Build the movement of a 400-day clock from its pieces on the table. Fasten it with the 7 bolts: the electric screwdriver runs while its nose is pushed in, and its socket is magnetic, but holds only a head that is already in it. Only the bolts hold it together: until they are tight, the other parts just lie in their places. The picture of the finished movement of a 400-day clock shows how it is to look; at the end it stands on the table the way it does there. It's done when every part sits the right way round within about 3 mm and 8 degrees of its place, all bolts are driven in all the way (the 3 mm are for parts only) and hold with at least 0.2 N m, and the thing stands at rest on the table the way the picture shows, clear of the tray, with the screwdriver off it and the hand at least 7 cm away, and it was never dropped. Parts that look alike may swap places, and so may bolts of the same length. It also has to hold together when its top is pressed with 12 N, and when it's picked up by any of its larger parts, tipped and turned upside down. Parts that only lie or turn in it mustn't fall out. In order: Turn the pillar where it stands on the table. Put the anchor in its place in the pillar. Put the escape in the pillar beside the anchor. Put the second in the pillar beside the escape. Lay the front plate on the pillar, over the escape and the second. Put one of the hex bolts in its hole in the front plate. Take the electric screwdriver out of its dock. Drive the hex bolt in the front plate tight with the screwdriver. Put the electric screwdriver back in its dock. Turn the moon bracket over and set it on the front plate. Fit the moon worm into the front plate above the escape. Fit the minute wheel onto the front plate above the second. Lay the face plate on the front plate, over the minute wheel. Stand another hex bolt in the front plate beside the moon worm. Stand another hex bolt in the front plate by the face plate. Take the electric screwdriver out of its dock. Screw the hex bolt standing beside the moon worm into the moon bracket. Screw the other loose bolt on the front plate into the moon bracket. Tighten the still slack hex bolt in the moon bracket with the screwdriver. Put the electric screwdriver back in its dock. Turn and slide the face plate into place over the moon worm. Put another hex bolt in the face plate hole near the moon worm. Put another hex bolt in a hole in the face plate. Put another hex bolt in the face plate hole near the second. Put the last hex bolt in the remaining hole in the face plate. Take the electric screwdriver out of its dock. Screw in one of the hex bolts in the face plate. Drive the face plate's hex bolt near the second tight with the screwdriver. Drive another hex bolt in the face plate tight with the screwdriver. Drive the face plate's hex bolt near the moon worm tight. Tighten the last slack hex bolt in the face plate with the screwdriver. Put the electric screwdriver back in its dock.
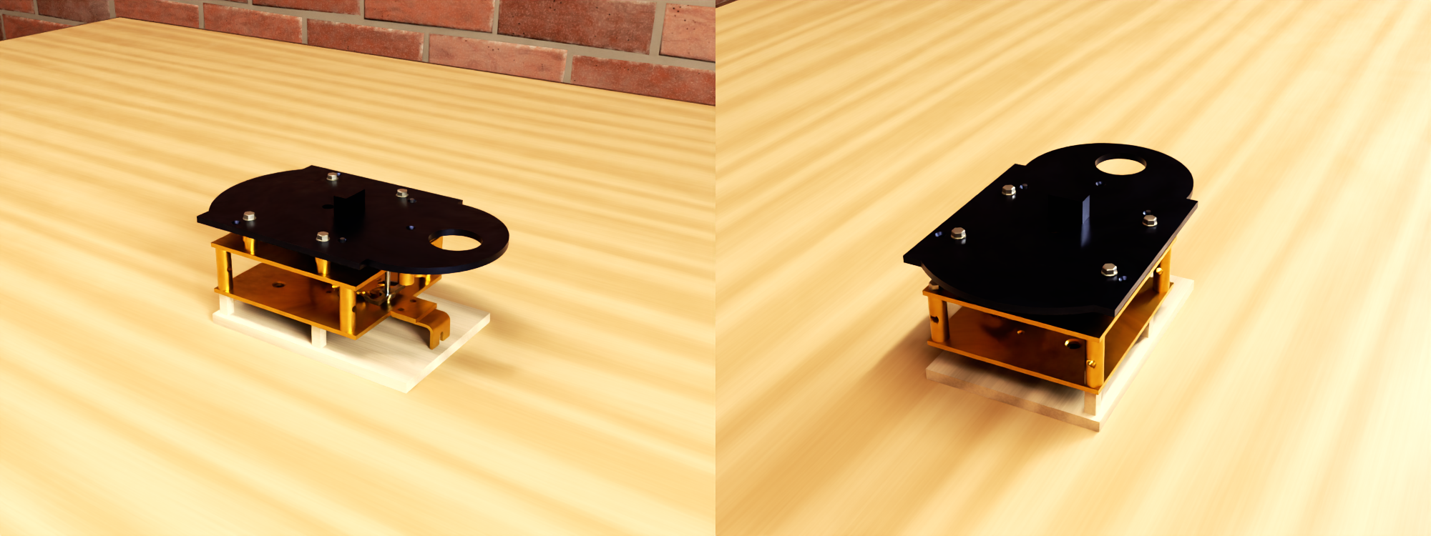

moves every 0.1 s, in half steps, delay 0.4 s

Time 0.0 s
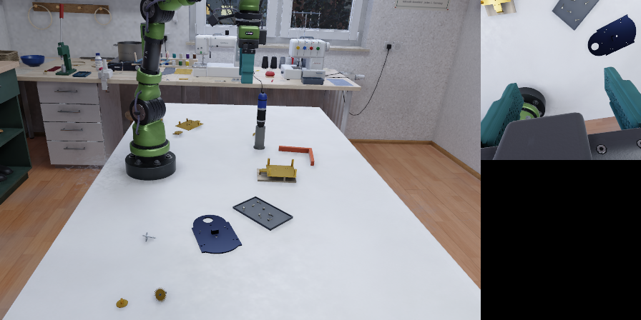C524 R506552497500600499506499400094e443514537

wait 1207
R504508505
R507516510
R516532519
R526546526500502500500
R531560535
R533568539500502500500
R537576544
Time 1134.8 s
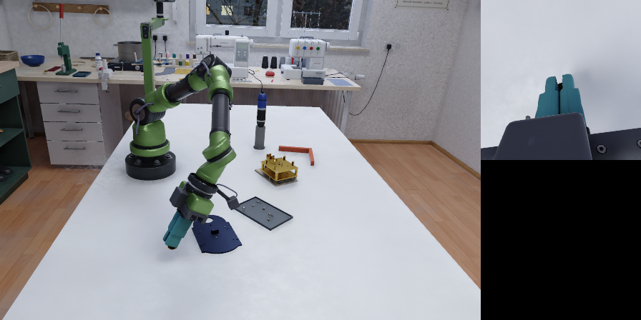C524 R471629427454586477456501590006e487549511

R554496586499510502500
R551492586500510500500
R552488585500510500500
R553488583500508500500
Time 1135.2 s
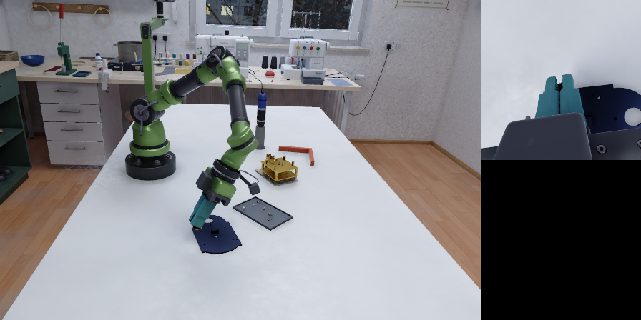C524 R483629446452585479463502593006e492547526

R555490584500508500500
R555492587500510500500
R555492587500510500500
R554492586500510500500
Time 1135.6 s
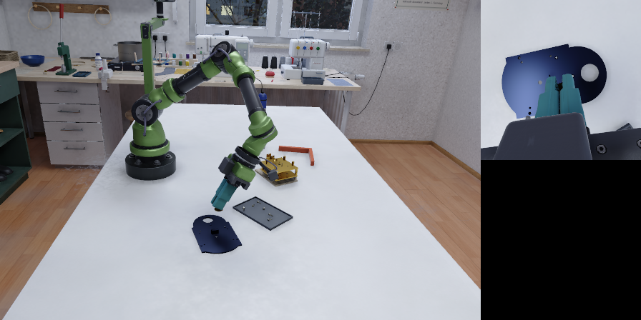C524 R494626465451585482469503595006e493545539

R554490586500510500500
R551490586500508500500
R551492586500508500500
R554492586500510500500
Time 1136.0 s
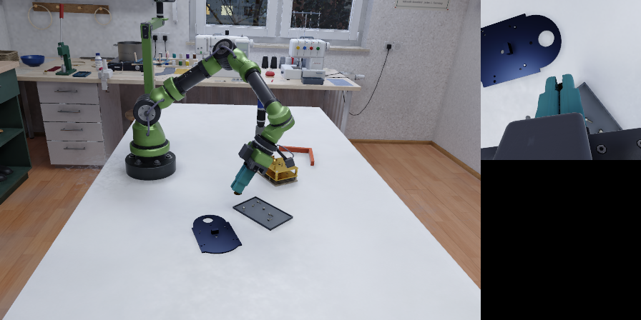C524 R506625484450585485476504597006e493545550

R555492587500510500500
R555490587500508500500
R557490585499508502500
R557490585499510502500
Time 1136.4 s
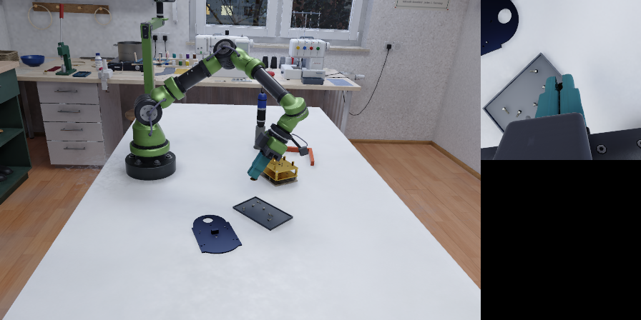C524 R518622502449585487483504598006e493546559

R553492583500510500500
R546492576500508500500
R540500561500506500500
R529510541500504500500
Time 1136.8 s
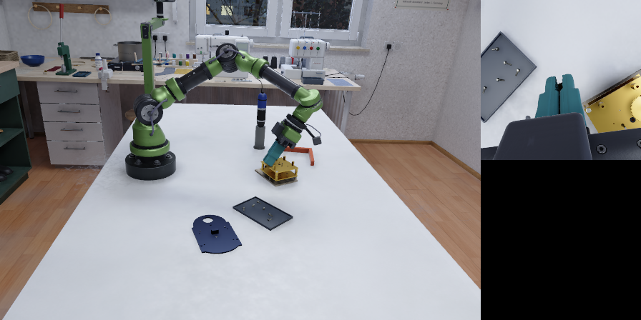C524 R530620521448585490489505599006e494551564

R516520519
R505526506
R502520501
R500512500
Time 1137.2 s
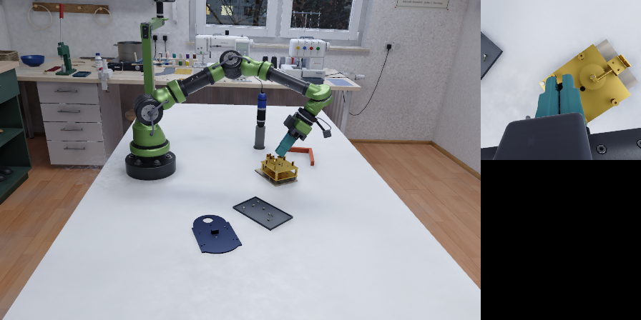C524 R539620535447585492494506600006e497556565

hold
hold
hold
hold
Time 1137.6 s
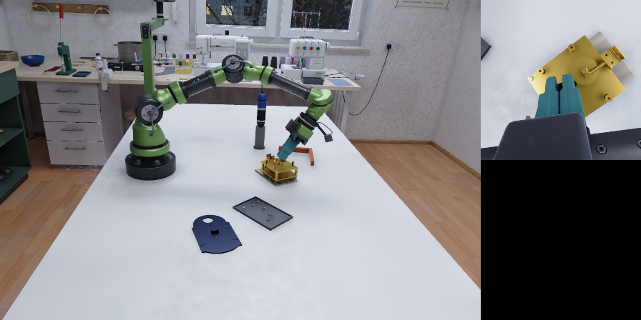C524 R540624536447585492494505600006e498559565

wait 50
R500502500502500501500
R500504500
hold
hold
hold
hold
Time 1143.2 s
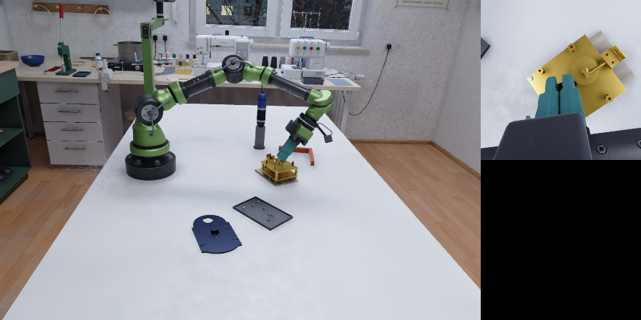C524 R540625535447584493494505600006e498559565

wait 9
R500502500
R500506500
R500508500
hold
R500502500
hold
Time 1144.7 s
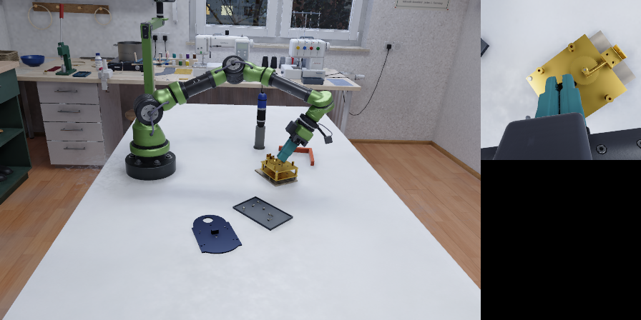C524 R540625535447585493494505600006e498559565

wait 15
R500504500
R500510500
R500516500
R500512500
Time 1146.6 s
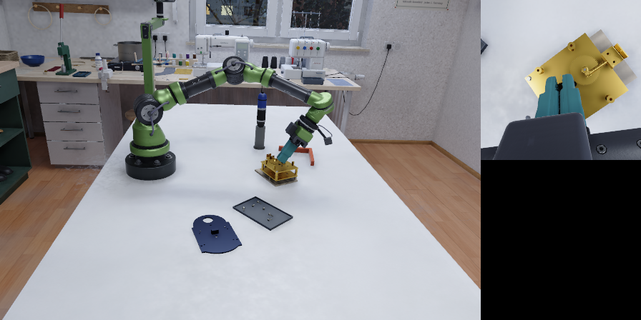C524 R540626535447585493494505600006e499559565

hold
hold
hold
hold
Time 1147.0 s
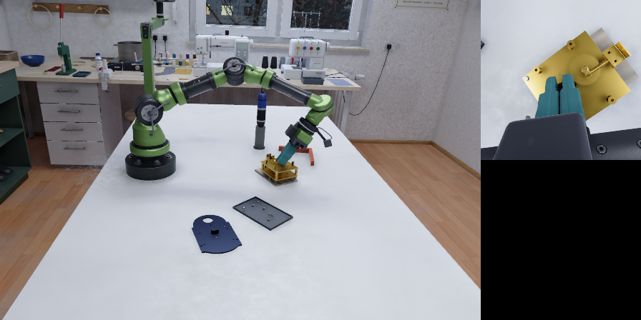C524 R540629535447584493494505600006e499561565

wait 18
R500500500500500500514
R500500500500500500508
hold
hold
hold
hold
hold
hold
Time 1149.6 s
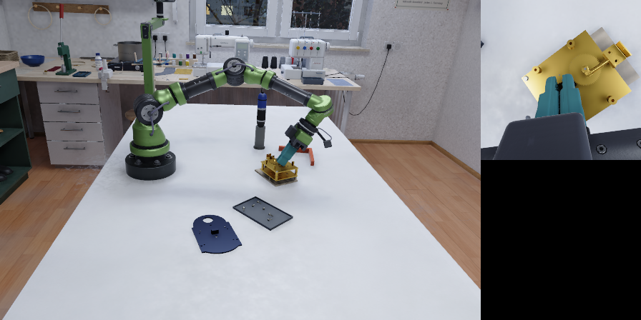C524 R540629535447585493494505600012e499561565

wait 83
R500496500
R500488500
R500480500
R498470496501500498500
R494460488501498498504
R480460466500496493500
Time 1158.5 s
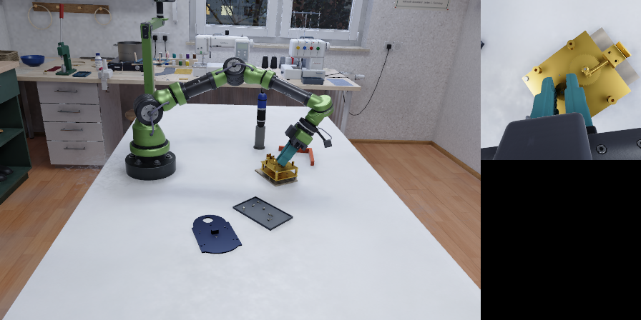C524 R540628535447585493494505600014e499561565

R466472438501494488508
R458484425503492485500
R456490421503492485505
R452492416503490485500
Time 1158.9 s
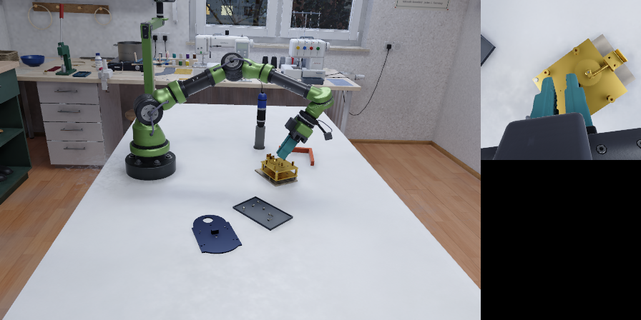C524 R538620532450586492493504600014e496554565

R451494408505490484500
R451498408503490482500
R453500412503490482505
R455502416505490484500
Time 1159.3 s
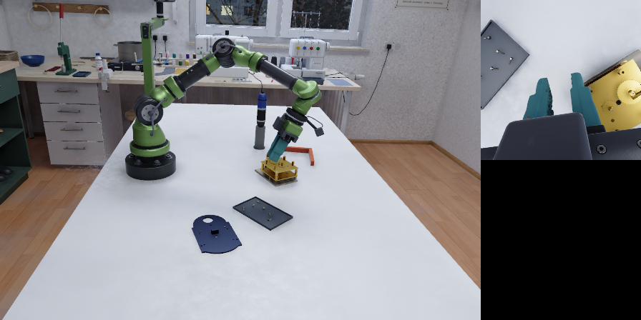C524 R528617515460591492487503599024e489543562

R455500416505492484500
R453500414505492484500
R452502413506490485504
R451510415506490485500
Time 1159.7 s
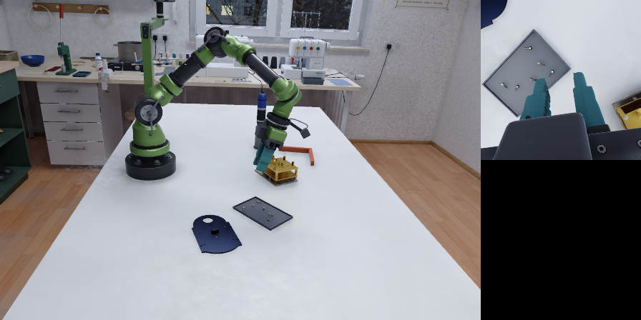C524 R518617495473596493480501598029e484535554

R451518418505492486500
R458526422505492486500
R463536429505492486500
R464542437504492488500
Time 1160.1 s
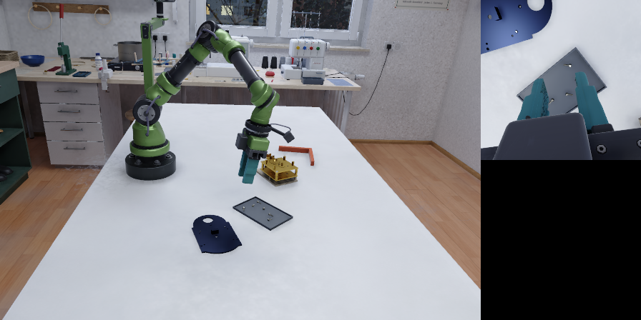C524 R507618476485599496473500596033e481531541

R467540447503494490500
R477532461501496491500
R484522474502496494500
R492512487
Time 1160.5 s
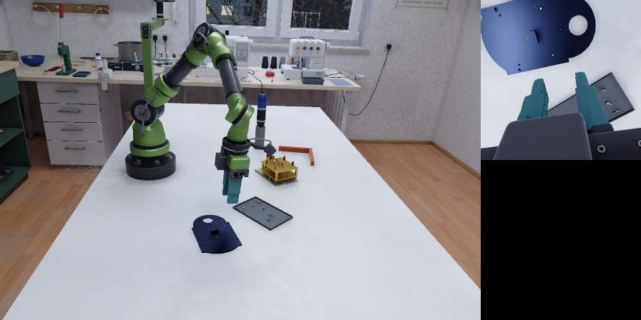C524 R498626461495600499467499594033e480533527

R496504495
hold
hold
hold
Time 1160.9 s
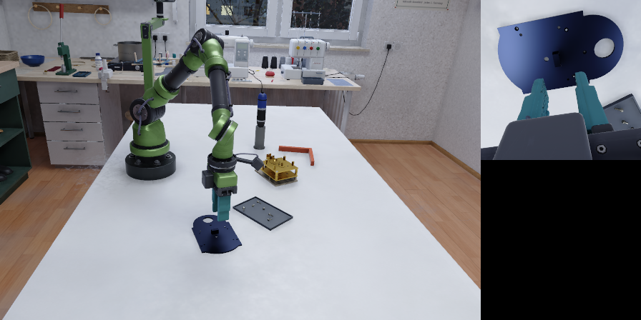C524 R494631455499600501465499594033e479535520

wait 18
R500502500500500500497
R500508500500500500507
R500516500500500500490
R500526500
R500530500
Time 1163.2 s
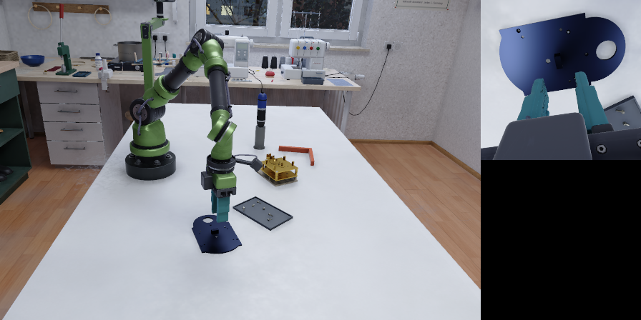C524 R494631454499600501465499594033e479535520

R500530500498502499491
R502528501
R502526501501500498500
R500520500
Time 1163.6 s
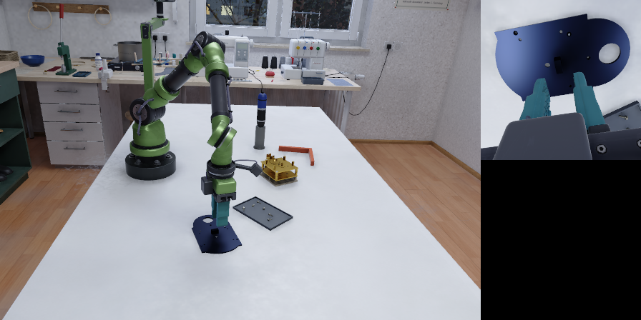C524 R494636454499600501465499594023e481538518

R498514499
R500510500
hold
hold
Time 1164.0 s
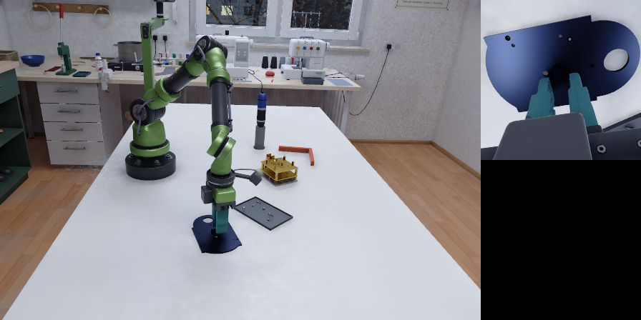C524 R494641454500600501465499594020e482540516

R500498500500500500479
hold
hold
hold
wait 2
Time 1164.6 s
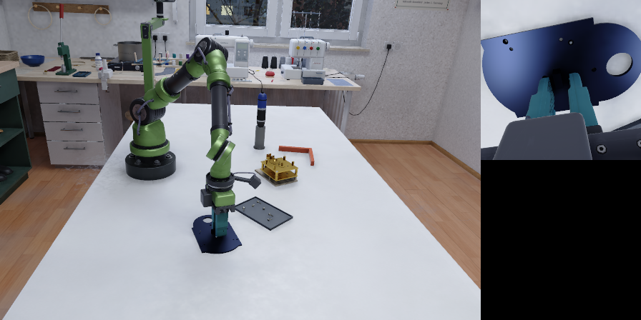C524 R494643454500600501465499594020e482540516

hold
hold
hold
hold
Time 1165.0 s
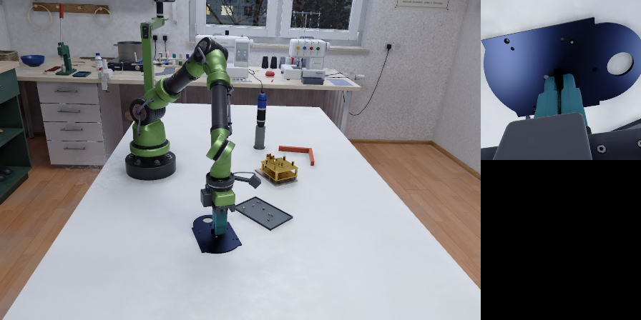C524 R494642454500600501465499594007e482540516

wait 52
R500498500
R500494500
R502480501
R502464501499498502500
R508446516499488502500
R519434536500476500500
R528430553500468500500
R533432561500464500500
R535438565500460500500
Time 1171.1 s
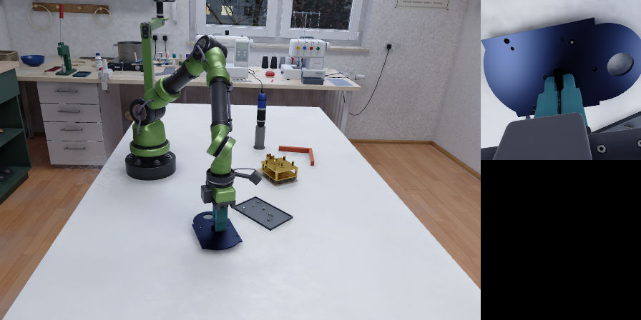C524 R494638455499600501464499593007e481537519

R537448569500458500500
R540464574500454500500
R546480580500452500500
R546490583500450500500
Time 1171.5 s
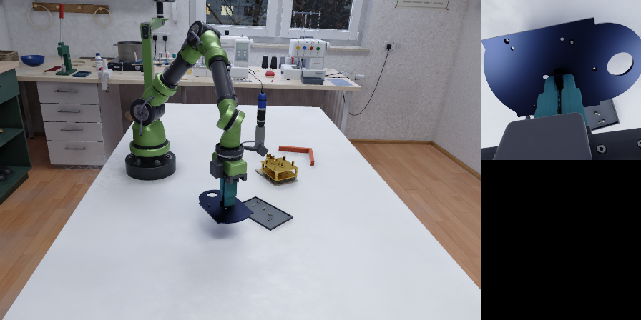C524 R501623467499600501442499581007e473527530

R545498584500448500500
R544502586502446501500
R544500589502446501500
R546498590500446500500
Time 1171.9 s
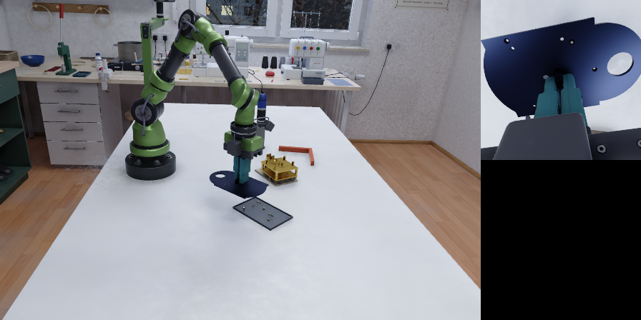C524 R510617484499600500417499556007e468522538

R549500592501444498500
R549502592501444498500
R545504592500446500500
R543508588500448500500
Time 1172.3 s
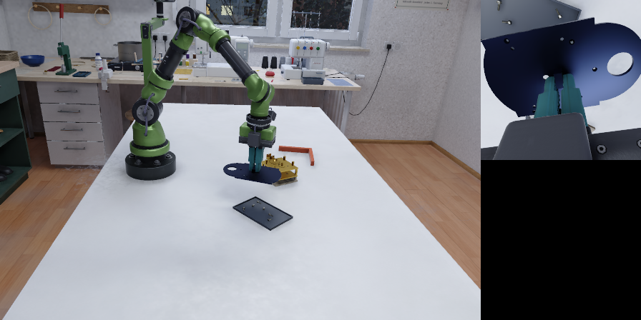C524 R519617503499600500402498519007e467521544

R543512583500452500500
R537516569500460500500
R526522549500470500500
R515526523501484498500
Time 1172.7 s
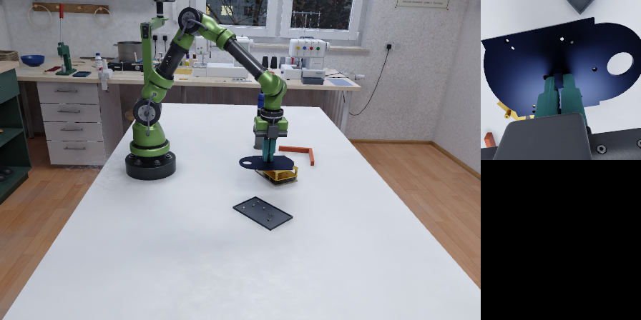C524 R529619523498600500403498477007e469523548

R506524509
R501516498
R501508498
R500504500498500499500
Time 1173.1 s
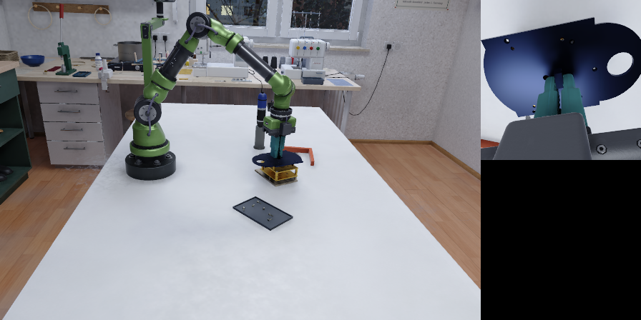C524 R536623536498600500413498451007e473526551

hold
hold
hold
hold
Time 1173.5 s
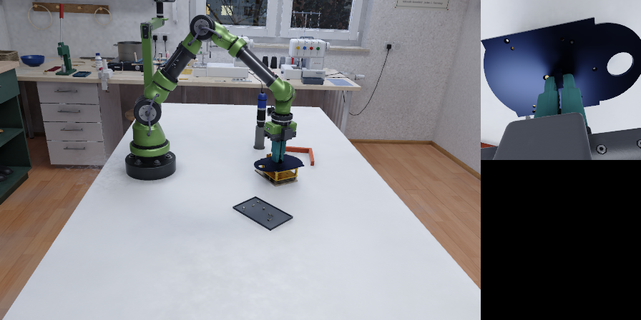C524 R537626536499600500413499451007e474527551

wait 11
R499508502499500502522
hold
hold
hold
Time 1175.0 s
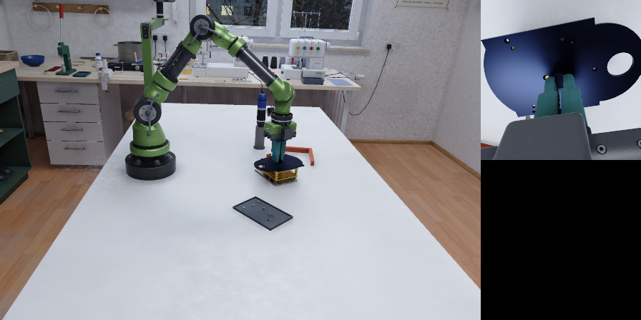C524 R537626536499600500413499451007e474527551

R497506500500500500500
hold
R497504500
hold
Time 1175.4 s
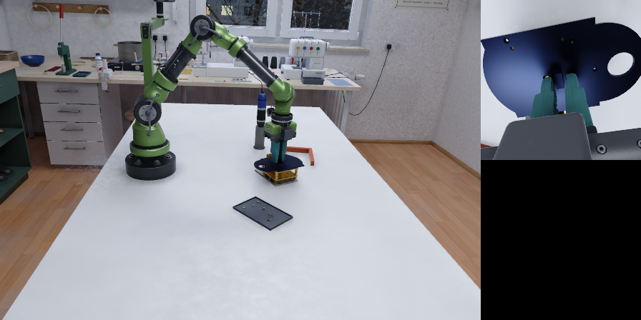C524 R537627536499600499413499451028e475527552

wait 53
R497502500
R497498500
R498486499
R500470497
R498464489502492501500
R495468469503476502500
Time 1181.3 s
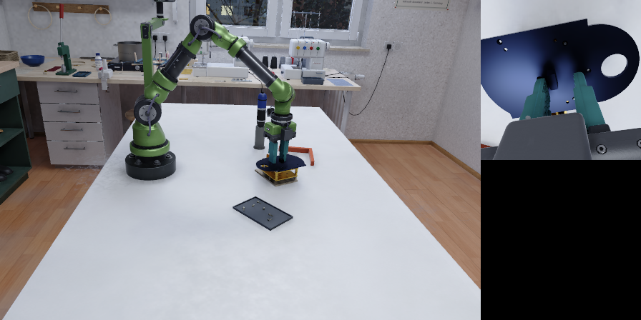C524 R537627536499600499413499450029e474527552

R490474449505460504503
R486480438505452506500
R484486429505446506497
R485492422504440508500
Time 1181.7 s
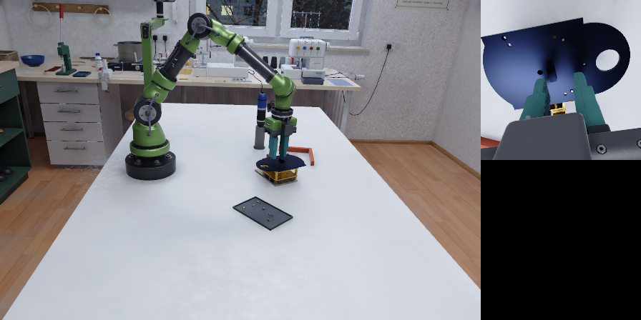C524 R536621534499600500416499446029e472525549

R485496418504438508496
R484498419504438508500
R486500421501440508491
R486500423501442508500
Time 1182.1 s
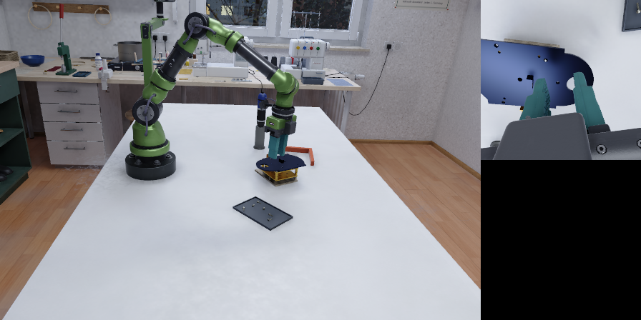C524 R533617520494600503441499419032e473525541

R485502425501442508500
R486504423500442507500
R486512423499444509500
R487524429497446508500
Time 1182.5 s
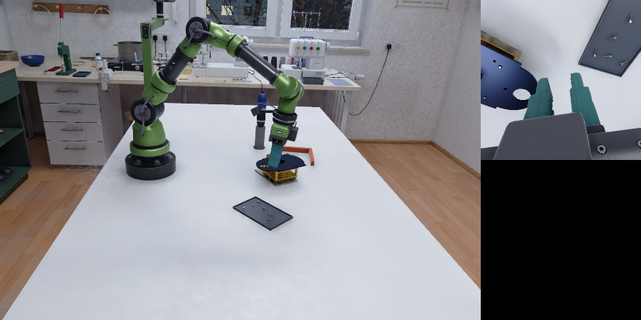C524 R530616502487599500483498401023e476528533

R491542434498450506503
R493558438498456506500
R494566444496460505500
R496562455496466502500
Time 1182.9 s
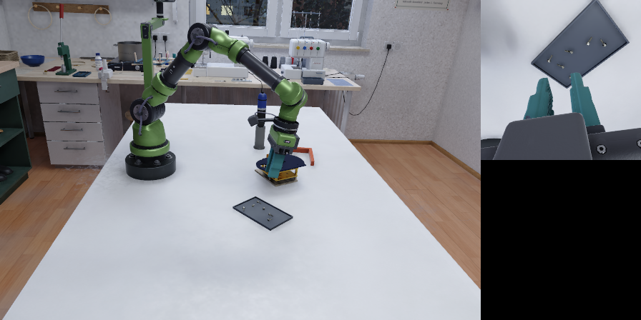C524 R527618486481598494526499403023e478532526

R495550466496474502496
R496534478498484503500
R499520487499490502500
R501508496500496500506
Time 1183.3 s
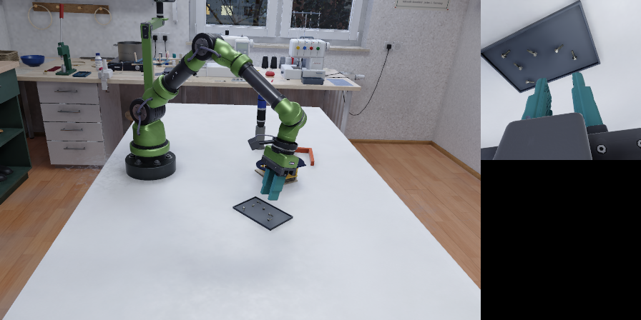C524 R526631473480597486556499417026e482538519

R498502499
hold
hold
hold
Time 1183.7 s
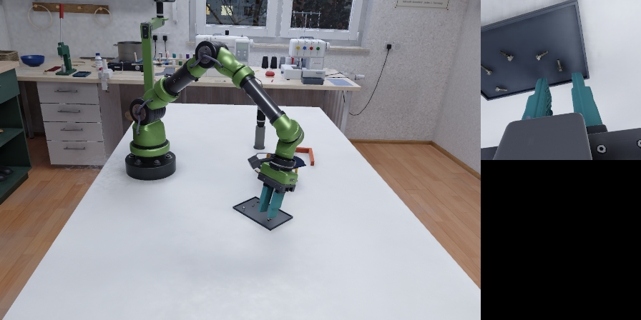C524 R525637468481596482565499424022e483541517

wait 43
R500502500500500500488
R500514500500498500500
R498524499500496500500
R498524499
R500518497
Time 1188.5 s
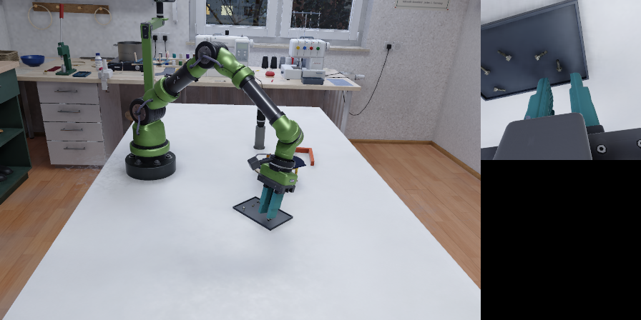C524 R525637468481597483565499424022e483541517

R498510499
R500506500
hold
hold
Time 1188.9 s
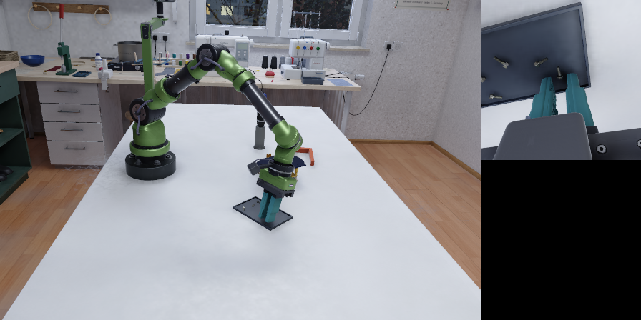C524 R525642468481597482566499425010e485543516

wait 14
R500506500498500499489
R500504500
hold
hold
hold
